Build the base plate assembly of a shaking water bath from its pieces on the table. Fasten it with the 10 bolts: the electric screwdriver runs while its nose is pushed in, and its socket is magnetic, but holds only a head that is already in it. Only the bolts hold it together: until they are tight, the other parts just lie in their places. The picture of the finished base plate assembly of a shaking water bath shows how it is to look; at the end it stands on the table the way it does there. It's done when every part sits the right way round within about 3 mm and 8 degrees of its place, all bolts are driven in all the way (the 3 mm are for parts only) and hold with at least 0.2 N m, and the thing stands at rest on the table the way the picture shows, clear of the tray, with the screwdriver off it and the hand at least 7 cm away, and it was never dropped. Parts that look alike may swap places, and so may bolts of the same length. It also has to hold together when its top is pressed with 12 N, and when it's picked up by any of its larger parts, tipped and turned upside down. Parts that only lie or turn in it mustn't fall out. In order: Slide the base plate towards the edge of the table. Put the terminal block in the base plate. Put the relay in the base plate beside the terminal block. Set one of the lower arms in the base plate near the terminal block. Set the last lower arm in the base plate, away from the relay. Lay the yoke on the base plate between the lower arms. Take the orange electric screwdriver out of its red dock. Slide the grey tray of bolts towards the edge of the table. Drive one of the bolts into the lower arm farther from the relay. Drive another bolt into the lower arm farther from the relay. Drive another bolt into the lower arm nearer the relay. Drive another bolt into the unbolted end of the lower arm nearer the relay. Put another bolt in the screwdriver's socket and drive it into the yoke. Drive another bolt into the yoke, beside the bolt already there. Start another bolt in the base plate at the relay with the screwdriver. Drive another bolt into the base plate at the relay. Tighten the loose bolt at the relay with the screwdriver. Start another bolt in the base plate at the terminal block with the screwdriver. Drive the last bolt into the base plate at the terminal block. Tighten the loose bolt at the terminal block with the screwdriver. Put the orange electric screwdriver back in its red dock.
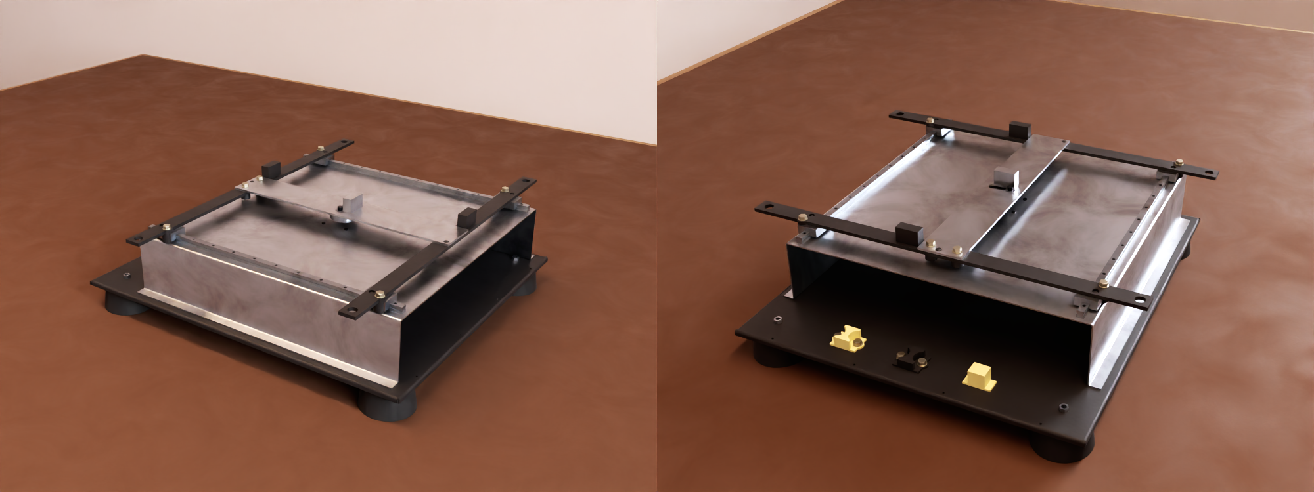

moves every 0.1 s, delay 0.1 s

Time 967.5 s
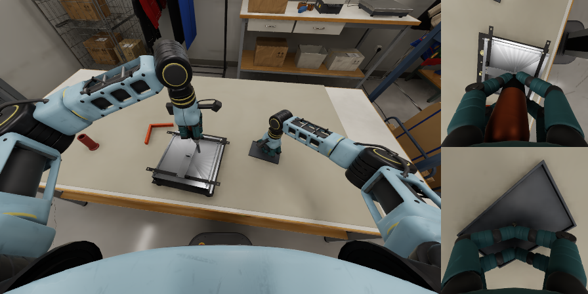C556 R560661349501600501448500585000t519496608i519505608m481505608r481495608e594584284 L479595325503600507499507400004t521510628i519490629m481498629r481508630e408560294 E500555

R500485498i500491493m500490492r500510492
R500487498t500505496
R500491498
R500495498
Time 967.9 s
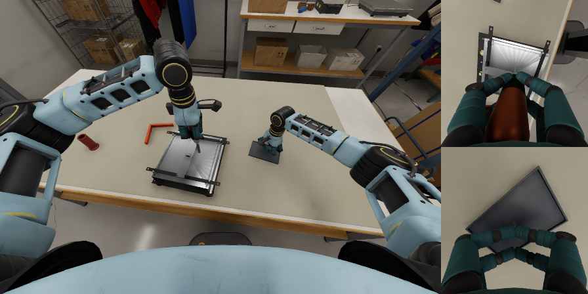C556 R560657349501600501448500585000t519496608i519505608m481505609r481495609e595583283 L479595325503600507499507400004t521510628i519490629m481498629r481508630e408560294 E500555

hold
Ri500492493
R500499499
hold
hold
hold
hold
hold
hold
Rm500491493r500509493
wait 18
R500495498
